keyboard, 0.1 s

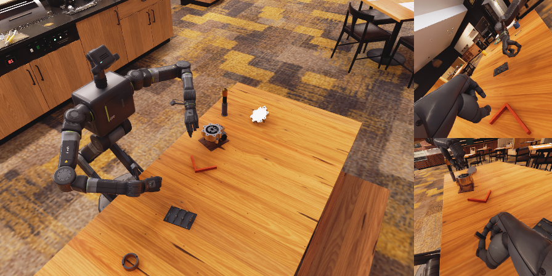R -315 1282 1068, -26 74 62, 95 9 29, 1, tips 18 35 106, 19 56 108, 6 45 63, -10 43 56, -22 42 51. L -114 1172 1316, 11 94 -33, 2 33 94, 10, tips 16 -29 124, 15 -65 126, 6 -44 74, -10 -41 66, -21 -39 59. Base. Camera 1383, -1 67 74, 100 2 0

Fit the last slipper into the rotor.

R> d1 r4 w5 i2 e3 j2 x1 L> a8 s8 k1 e4 l1
